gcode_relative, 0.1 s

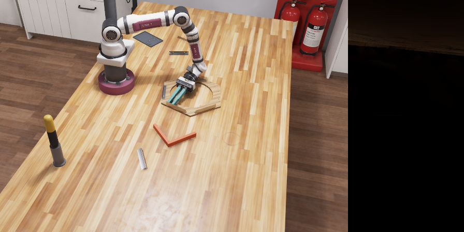R 293 -84 22, -31 -92 -24, 95 -32 -2, 11. Camera 603 -1361 1107, -17 73 -66, 97 25 2

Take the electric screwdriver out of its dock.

G91 G1 X1.0 Y3.1 Z4.4 A0.0 B0.0 C0.0 S21.0
